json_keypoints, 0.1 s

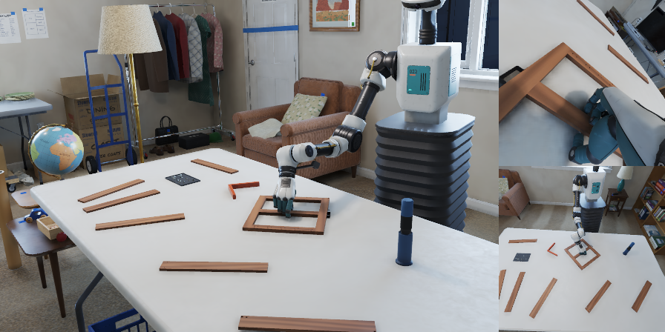R 587 -254 -5, 0 0 -100, 89 45 0, 24, tips 16 20 106, 17 74 107, 6 43 74, -10 40 66, -22 39 60. Base. Camera 1948 684 692, -74 -61 -29, -62 78 -4
{"arm": {"points": [586.6, -253.6, 115.5, 567.1, -263.5, -4.6, 606.7, -243.7, -4.5], "thumb": [16.2, 19.5, 106.1], "index": [16.6, 74.0, 106.9], "middle": [6.3, 43.5, 74.3], "ring": [-9.7, 40.4, 65.8], "little": [-21.5, 38.9, 59.7]}, "base": [0.0, 0.0, 0.000]}

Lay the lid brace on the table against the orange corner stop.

{"arm": {"points": [586.4, -253.3, 114.2, 568.6, -262.3, -5.8, 603.7, -244.7, -5.9], "thumb": [16.7, 24.2, 105.6], "index": [17.1, 69.4, 106.4], "middle": [6.3, 43.5, 72.3], "ring": [-9.7, 40.4, 64.3], "little": [-21.0, 38.9, 58.2]}, "base": [0.0, 0.1, 0.000]}
